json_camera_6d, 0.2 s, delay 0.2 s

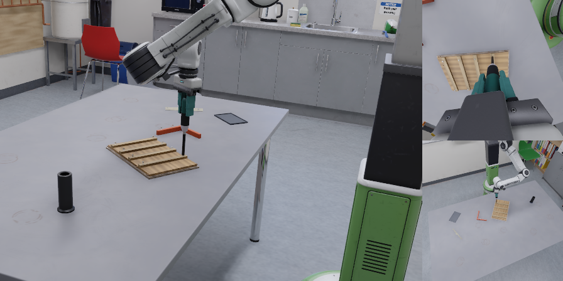R -88 -103 1713, -7 94 34, 68 30 -67, 31. Base. Camera 682, 7 -94 -34
{"arm": {"position": [-0.088, -0.103, 1.713], "rotation": [0.731, -0.184, 0.657, 0.679, 0.297, -0.672], "gripper": 0.031}, "base": [0.000, 0.000, 0.000]}

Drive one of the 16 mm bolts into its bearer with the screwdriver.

{"arm": {"position": [-0.088, -0.100, 1.714], "rotation": [0.731, -0.183, 0.657, 0.679, 0.296, -0.672], "gripper": 0.000}, "base": [0.000, 0.000, 0.000]}
